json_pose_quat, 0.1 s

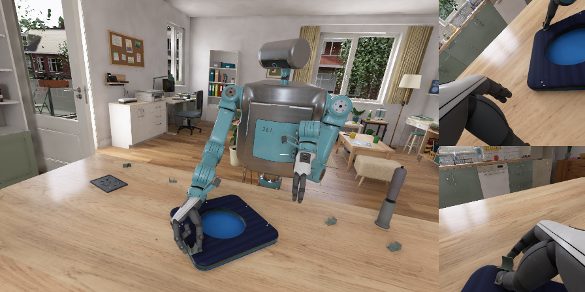R 696 -164 39, 45 53 -72, 71 -70 -7, 13, tips 16 28 124, 15 67 125, 7 45 63. L 402 107 133, -7 0 -100, -100 0 7, 96, tips 15 12 123, 21 -106 124, 4 -106 125. Base. Camera 1147 34 497, -91 -28 -30, -31 95 7
{"right": {"position": [0.696, -0.164, 0.039], "rotation": [0.175, -0.860, -0.348, -0.331], "gripper": 0.013, "thumb": [0.016, 0.028, 0.124], "index": [0.015, 0.067, 0.125], "middle": [0.007, 0.045, 0.063]}, "left": {"position": [0.402, 0.107, 0.133], "rotation": [0.025, 0.707, -0.706, -0.027], "gripper": 0.096, "thumb": [0.015, 0.012, 0.123], "index": [0.021, -0.106, 0.124], "middle": [0.004, -0.106, 0.125]}, "base": [0.000, 0.000, 0.000]}

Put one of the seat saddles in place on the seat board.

{"right": {"rotation": [0.173, -0.860, -0.347, -0.332], "gripper": 0.018, "thumb": [0.015, 0.024, 0.124], "index": [0.015, 0.068, 0.125]}}
